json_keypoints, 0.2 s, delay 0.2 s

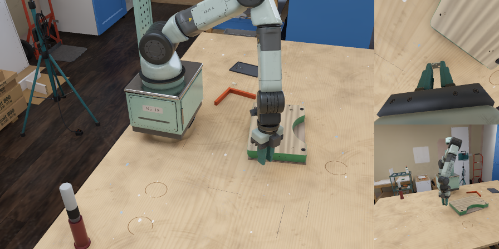R 401 -156 829, -1 0 -100, 61 79 -1, 20. Camera 557 -1236 1749, -30 76 -58, 94 34 -5
{"arm": {"points": [401.9, -155.8, 948.8, 388.6, -172.1, 829.0, 413.3, -140.3, 828.7]}}

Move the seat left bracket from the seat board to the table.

{"arm": {"points": [400.3, -215.1, 908.3, 394.9, -224.1, 788.3, 405.0, -206.8, 788.2]}}
